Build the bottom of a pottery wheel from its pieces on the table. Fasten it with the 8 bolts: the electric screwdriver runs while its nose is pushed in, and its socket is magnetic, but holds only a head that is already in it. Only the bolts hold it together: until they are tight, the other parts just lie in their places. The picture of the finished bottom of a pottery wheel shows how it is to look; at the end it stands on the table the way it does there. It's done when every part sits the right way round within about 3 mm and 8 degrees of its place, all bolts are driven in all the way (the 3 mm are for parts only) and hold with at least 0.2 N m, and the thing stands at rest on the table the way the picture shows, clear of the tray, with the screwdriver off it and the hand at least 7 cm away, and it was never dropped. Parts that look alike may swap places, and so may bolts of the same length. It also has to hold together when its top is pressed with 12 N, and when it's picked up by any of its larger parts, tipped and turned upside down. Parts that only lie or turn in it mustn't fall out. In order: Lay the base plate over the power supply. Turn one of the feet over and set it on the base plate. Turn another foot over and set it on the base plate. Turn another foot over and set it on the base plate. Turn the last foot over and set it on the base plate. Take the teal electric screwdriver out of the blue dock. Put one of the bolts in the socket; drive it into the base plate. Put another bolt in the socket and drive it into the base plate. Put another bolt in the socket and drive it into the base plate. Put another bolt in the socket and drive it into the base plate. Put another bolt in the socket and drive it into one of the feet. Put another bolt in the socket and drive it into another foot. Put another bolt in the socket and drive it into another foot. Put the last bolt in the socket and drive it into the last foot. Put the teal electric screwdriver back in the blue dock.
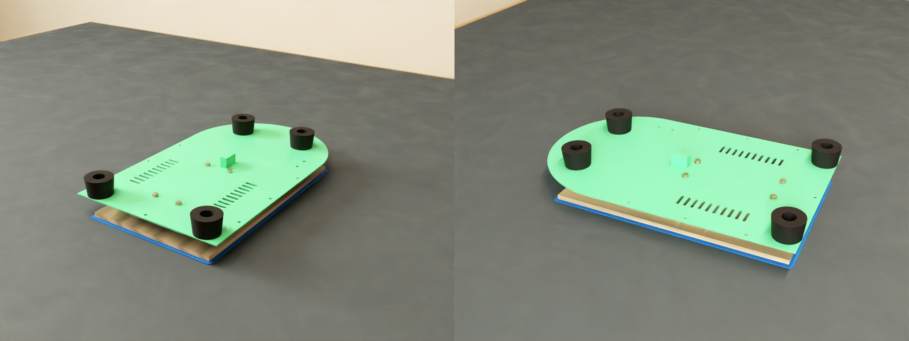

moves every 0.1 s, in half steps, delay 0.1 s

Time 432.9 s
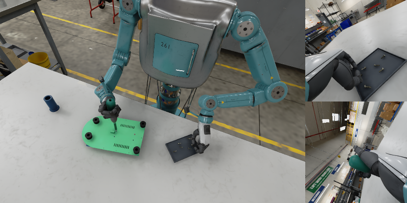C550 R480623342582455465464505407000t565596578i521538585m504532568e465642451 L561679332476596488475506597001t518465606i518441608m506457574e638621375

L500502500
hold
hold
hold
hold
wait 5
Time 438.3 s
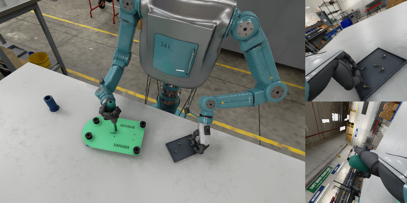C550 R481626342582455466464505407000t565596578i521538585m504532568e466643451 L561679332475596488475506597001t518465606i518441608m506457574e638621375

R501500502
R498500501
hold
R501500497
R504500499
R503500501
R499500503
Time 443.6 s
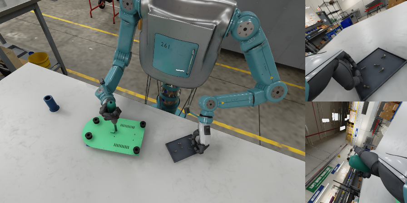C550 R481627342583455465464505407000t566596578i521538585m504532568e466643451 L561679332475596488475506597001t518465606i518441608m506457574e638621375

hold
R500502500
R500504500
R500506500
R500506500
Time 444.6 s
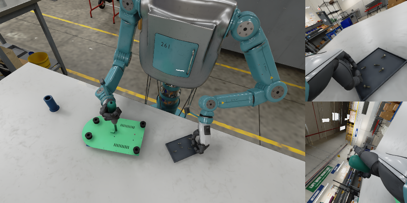C550 R481628342583456466464505407000t566596578i521538585m504532568e466643451 L561679332475596488475506597001t518465606i518441608m506457574e638621375

hold
hold
Re523504493
R500506500
R500506500
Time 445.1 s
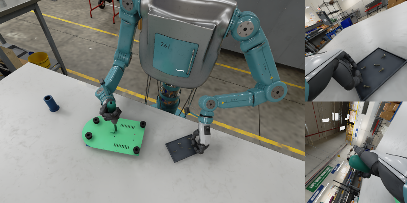C550 R481628342583456466464505407000t566596578i521538585m504532568e469643450 L561679332475596488475506597001t518465606i518441608m506457574e638621375

hold
R498506501
hold
hold
R497506499
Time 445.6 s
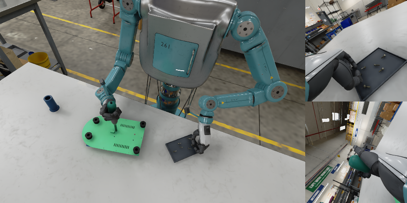C550 R481628342583456466464505407000t566596578i521538585m504532568e469643450 L561679332475596488475506597001t518465606i518441608m506457574e638621375

hold
R500506500
hold
R498506501
R498506501
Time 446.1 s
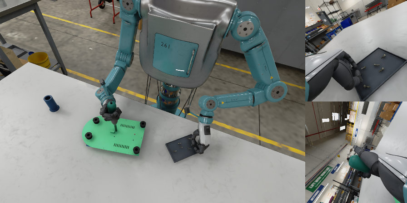C550 R481628342583456465464505407000t566596578i521538585m504532568e469643450 L561679332475596488475506597001t518465606i518441608m506457574e638621375

hold
hold
R498508501
hold
hold
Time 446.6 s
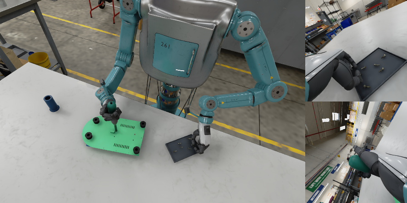C550 R481628342583456466464505407000t566596578i521538585m504532568e469643450 L561679332475596488475506597001t518465606i518441608m506457574e638621375

hold
hold
hold
hold
R500506500
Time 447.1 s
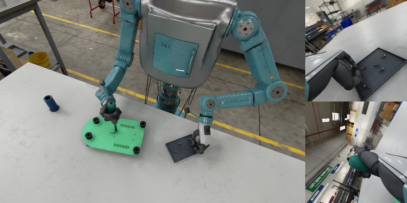C550 R481628342583456466464505407000t566596578i521537585m504531568e469643450 L561679332475596488475506597001t518465606i518441608m506457574e638621375

Ri501500488m501504490
Ri501500488
hold
hold
hold
hold
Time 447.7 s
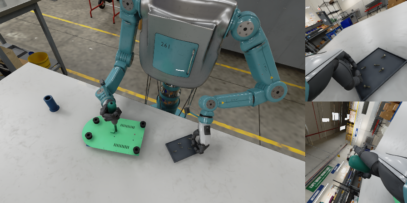C550 R481629342583456465464505407000t566596578i521536584m505530567e469643450 L561679332475596488475506597001t518465606i518441608m506457574e638621375

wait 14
L497502499
L492502497
L488502496501502502500
L486502497e492500490
L489502498
L490502497
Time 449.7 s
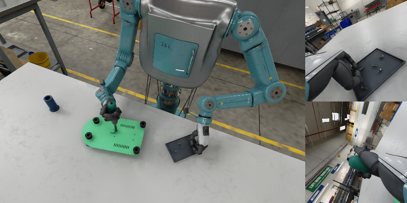C550 R481629342583456465464505407000t566596578i521536584m505530567e469643450 L558679331474596488476505597001t518465606i518441608m506457574e636622374

L490504497
L492506497
L495510498
L497508499
L499506498
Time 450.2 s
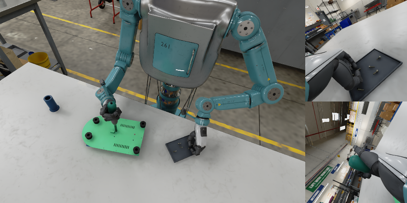C550 R481629342583456465464505407000t566596578i521536584m505530567e469643450 L557681331475596488476505597001t518465606i518441608m506457574e634623374

L499504498
L500500500
Lt500501501
hold
R498506501
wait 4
L501500497i500501500
Lt500496500i501505500
hold
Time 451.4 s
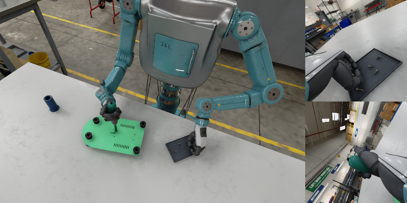C550 R481629342583456465464505407000t566596578i521536584m505530567e469643450 L557681331475596489476505597001t518465607i519442608m506457574e634623374

Lt500496500i501506500
Li500505499
Lt500498500
Lt500497500
Lt500496500i500501500
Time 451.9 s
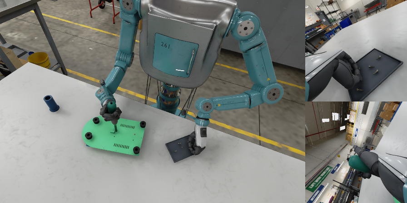C550 R481629342583456465464505407000t566596578i521536584m505530567e469643450 L557681331475596488476505597000t518461607i519448608m506457574e634623374

Lt500499499i500502499m500499499
Lm500499498
Lt500500498
Lt500499499i501503499m500500498
hold
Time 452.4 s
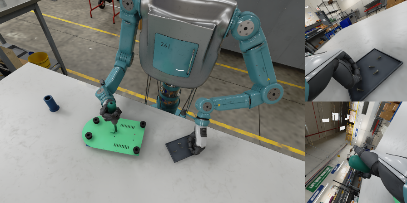C550 R481629342583456465464505407000t566596578i521536584m505530567e469643450 L557681331475596488476505597000t518461606i519448608m506456572e634623374

hold
Lt500498499
hold
hold
hold
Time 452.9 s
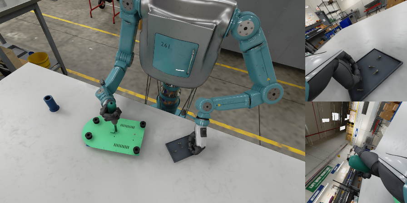C550 R481629342583456465464505407000t566596578i521536584m505530567e469643450 L557681331475596488476505597000t518461607i520449609m506456570e634623374

hold
Lm500500499
hold
L498500501
R500502500 L498496501
R500496500 L497490499
R498490501 L497482497501502502500
R498484501 L486472497501504508500
R498472501 L469464493503506518500
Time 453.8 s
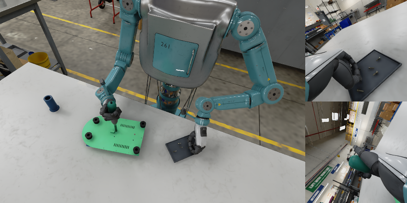C550 R481628342583455465464506407000t566596578i521536584m504530567e469643450 L556678330473596489477505597000t518461607i520449609m506456570e635622373

R502464499m501504490 L450462487504510528500
R504460499501498502500e472494506 L433462481504516539500
R511450496500496500500 L424462480505518547500
R524442489500492500500 L420460482505520552500
R540436480500488500500 L419460484506522555500e491498488
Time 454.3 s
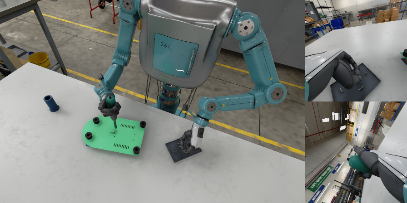C550 R482617342583455467466505406000t566596578i521536584m504530566e463642450 L539668327444583498489495599000t518461607i520449608m506456570e634621370

R549436472501484502500 L420460486507522557500t501498499
R557436470501482502500e464482450 L425460488508522559500
R561436470501482502500 L429460489507522562500
R564438471503482501500 L440460489507524562500
R565438473502480499500 L453460490507524562500
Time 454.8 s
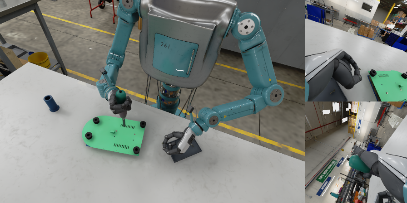C550 R497600335587455481481505402000t566596578i521536584m504530566e456637436 L517656324411543517514489598000t518461607i520449608m506456570e629622367

R564438471500480500500e480470431 L467460491508522561500
R565436469501482502500 L479460491508522559500
R564436467501482502500i501500487 L490462491507522557500
R564438467501482502500 L497466493506520554500e452512486
R561442470501482502500e502454426 L500472496504516544500
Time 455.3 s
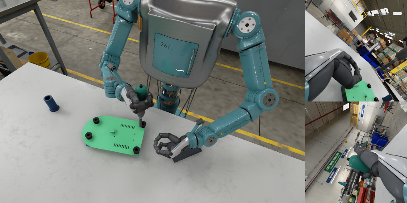C550 R514583328589454496499505400000t566596578i521536584m504530566e454629417 L511643322408491538538497592000t518461607i520449608m506456570e618623361

R556446472501484502500 L501480497503512531500
R545454478501486502500 L501490497502508516500
R533468485501490502500 L500496500
R519482493 L500498500501500502500
hold
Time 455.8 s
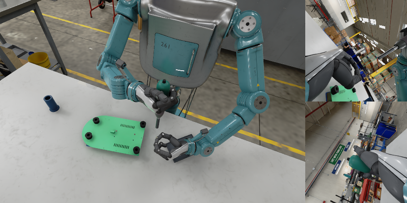C550 R526571322589454508512506401000t566596578i521536584m504530566e457621405 L511639322415473544545503589000t518461607i520449608m506456570e613624360

hold
hold
hold
hold
hold
hold
hold
hold
hold
hold
hold
R500498500
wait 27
R500502500498498501500
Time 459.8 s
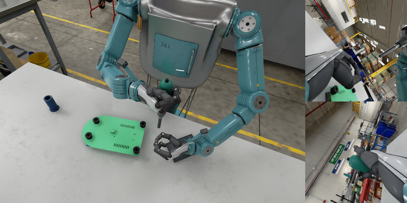C550 R526571322589454507511506401000t566596578i521536584m504530566e457621405 L511639322414472544545503589000t518461607i520449608m506456570e613624361

R500508500 L500500500499502498500
R499518503501496502500 L500502500501506497500
R498528505501492502500 L500502500503508497500
R496538506500488500500 L500500500504508494500
R500540504500488500500 L502498499503510492500
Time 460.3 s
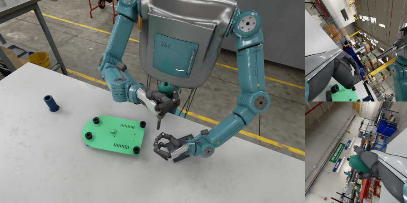C550 R526576323588455512516506401000t566596578i521536584m504530566e460623406 L511639322416474547549501587000t518461607i520449608m506456570e613622358

R501538504501488502500 L500500500504510494500
R501534502501488502500e506500498 L500500500503508497500
R499528503501490502500
R501516502501492502500 L500500500
R502508499
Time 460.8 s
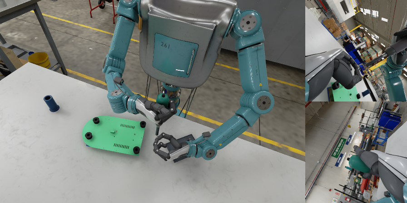C550 R526585324587455520526506404000t566596578i521536584m504530566e462624406 L512639322418475552554497584000t518461607i520449608m506456570e613620356

hold
R500500500
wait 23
L500498500
L498496501
L498492501499500498500
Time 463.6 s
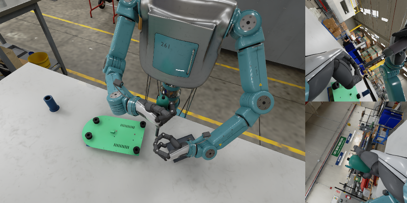C550 R526586324587455521527507404000t566596578i521536584m504530566e462624406 L511639322418475552554497584000t518461607i520449608m506456570e613620356

L500488500
L500486500499500498500
L500488500
L500492500
L500494500
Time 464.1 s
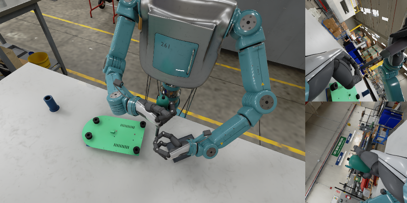C550 R526586324587455521527507404000t566596578i521536584m504530566e462624406 L511636322418477552554497584000t518461607i520449608m506456570e615618355

hold
L500498500
L502498499
L500498500
L499498503
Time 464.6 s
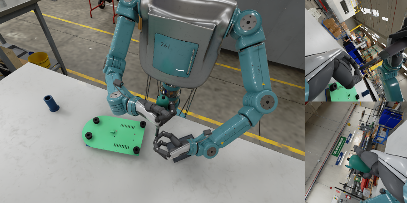C550 R526586324587455521527507404000t566596578i521536584m504530566e462624406 L511636322418477552554497584000t518461607i520449608m506456570e616618355

L498498501
hold
hold
L502498499
L501498502
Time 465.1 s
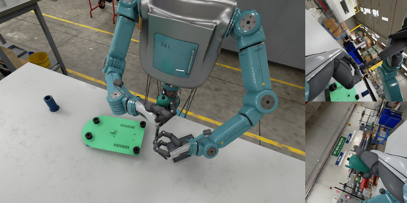C550 R526586324587455521527507404000t566596578i521536584m504530566e462624406 L511636322418477552554497584000t518461607i520449608m506456570e616618355

hold
L498498501
hold
R500500500498498501500 L499498498
L502500499
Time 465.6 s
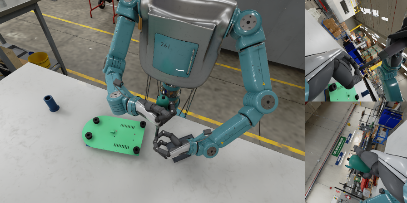C550 R526586324587455522527506404000t566596578i521536584m504530566e462624406 L511635322418477552554497584000t518461607i520449608m506456570e616618355

L502502499
L501506502
L499510503
L498512501
L500510500
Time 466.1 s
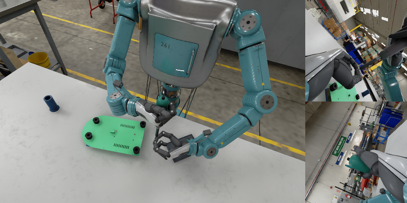C550 R526587324586455522527506404000t566596578i521536584m504530566e463624406 L511637322418477552554497584000t518461607i520449608m506456570e615619355

L500508500
hold
hold
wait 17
L500502500t500499499i500501499
R501498502 Lt501500500i500501500
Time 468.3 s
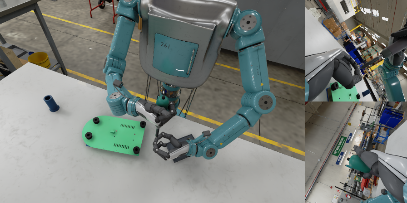C550 R526586324586455522528506404000t566596578i521536584m504530566e463624406 L511638322418477552554497584000t518461607i520449608m506456570e614619356

R498492501 L500504500t500501500i500499500
R498486501 L502508499t500502500i500498500
R498480501 L507508495t499505500i499493500m500500501
R496476501 L515508490t499507500i498491500m500500503
R487476509501502502500 L521508488498498494500t499503500i499494500m500500502
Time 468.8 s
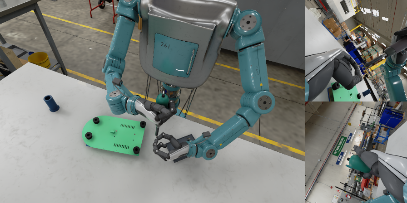C550 R525583324586455522527506404000t566596578i521536584m504530566e461623405 L513639321418477552554497584001t518465606i519443608m506456571e614619356

R474480516500506500500 L521512488497494486500t500499500m500500502
R462492523500508500500 L512516493497488475500t500498500m500500502
R455504528498510501500 L503522501496482463500
R452526527499514503500e468522551 L498530507495478453500
R455550524500516500500 L501534513492476445500
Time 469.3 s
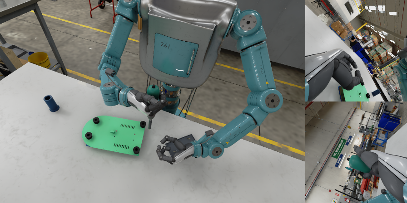C550 R516582329588455516521506402000t566596578i521536584m504530566e454627414 L515645319410497543543489590002t518465607i519441608m506457574e623615356

R460570518500520500500 L508538514493476443500i500501500
R464582512500526500500 L518538514493474443500
R465586509500530500500 L534538515492474441500
R466588507500532500500e533536562 L544538515492474441500e519484499
R471582507499530503500 L554538518493474443500
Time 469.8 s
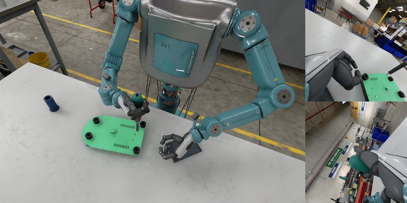C550 R506602332589454495498506400000t566596578i521536584m504530566e459637431 L520656322414546521513480597001t518465607i519441608m506457574e631611358

R477572507501524502500 L561540519493474443500
R488558507500516500500 L566540522493474443500
R495546504500510500500 L570540525494474445500e489506498
R500536500 L561542524495478448500
R500528500 L545542517495480453500
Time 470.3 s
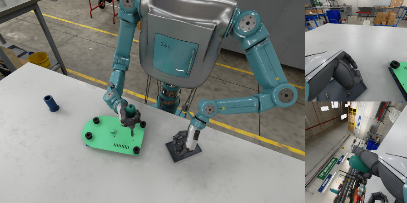C550 R501619333587455480481506402000t566596578i521536584m504530566e468641438 L539669327449586498479490597001t518465607i519441608m506457574e630612358

R500522500 L525544510496482461500
R502514499501500502500 L508542503497486469500
R502508499 L499536503498490477500
L496524501498494484500
L498514501499496492500
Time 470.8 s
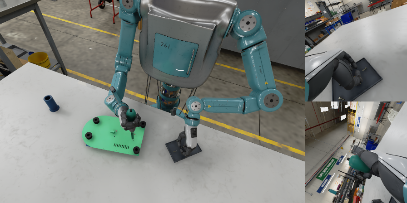C550 R501623333587455480481506402000t566596578i521536584m504530566e469641438 L543678329472595491467499594001t518465607i519441608m506457574e620619358

hold
hold
hold
hold
hold
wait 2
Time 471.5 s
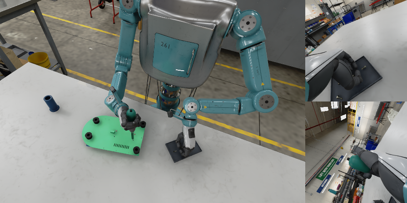C550 R501623333587455480481506402000t566596578i521536584m504530566e469641438 L543679328474596490465500594001t518465607i519441608m506457574e619620358

hold
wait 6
R500500500
R503504501
R503506501
R503504501
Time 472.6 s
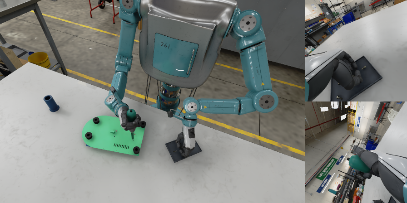C550 R502624333587455480481506402000t566596578i521536584m504530566e469641438 L543679328474596490465500594001t518465607i519441608m506457574e619620358

R503502501
R500502500
hold
R499500498
R503500497
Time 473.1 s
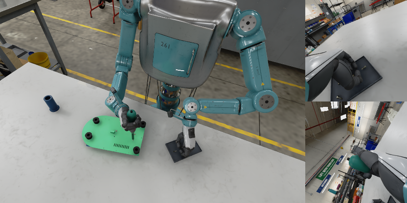C550 R502625333587455480481506402000t566596578i521536584m504530566e470642438 L543679328474596490465500594001t518465607i519441608m506457574e619620358

R502500499
R501500502
R499500503
R497500499
R499500498
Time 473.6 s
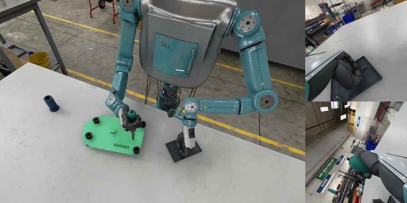C550 R502625333587455480481506402000t566596578i521536584m504530566e470642437 L543679328474596490465500594001t518465607i519441608m506457574e619620358

R504498499
R503500503
R500500504
hold
R499500498
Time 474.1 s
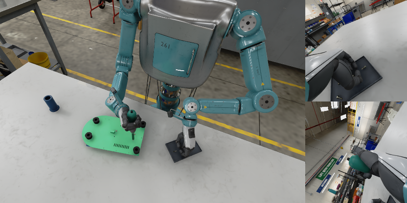C550 R502625333587455480481506402000t566596578i521536584m504530566e470642438 L543679328474596490465500594001t518465607i519441608m506457574e619620358

hold
R500502500
hold
R500500500
hold
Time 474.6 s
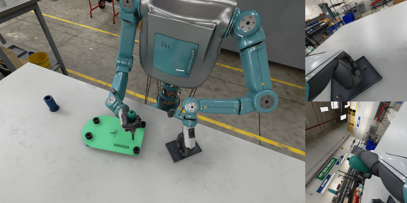C550 R502626333587455480481506402000t566596578i521536584m504530566e470642438 L543679328474596490465500594001t518465607i519441608m506457574e619620358

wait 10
R500500500
hold
R500500500
R500502500
hold
R500502500
R500502500
R500502500
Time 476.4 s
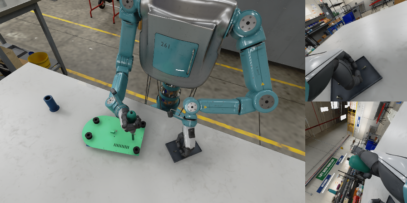C550 R502626333587455480481506402000t566596578i521536584m504530566e471642437 L543679328474596490465500594001t518465607i519441608m506457574e619620358

R500502500
hold
hold
hold
hold
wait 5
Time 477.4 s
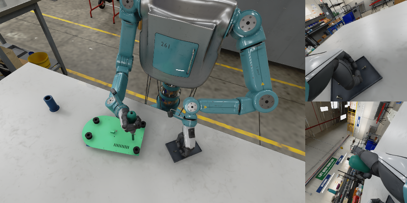C550 R502626333587455480481506402000t566596578i521536584m504530566e470642437 L543679328474596490465500594001t518465607i519441608m506457574e619620358

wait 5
R500504500
hold
R497506499
hold
hold
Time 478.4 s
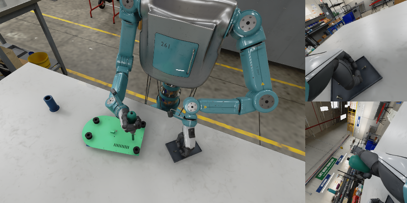C550 R502627333587455480481506402000t566596578i521536584m504530566e471642437 L543679329474596490465500594001t518465607i519441608m506457574e619620358

hold
hold
hold
hold
hold
